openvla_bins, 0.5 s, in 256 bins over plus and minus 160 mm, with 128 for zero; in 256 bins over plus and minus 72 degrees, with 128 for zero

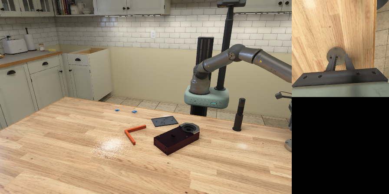R 708 143 936, 1 92 39, 43 -36 83, 26. Base. Camera 608, -2 -92 -38

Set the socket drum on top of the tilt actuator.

151 170 127 128 129 128 61 128 128 128
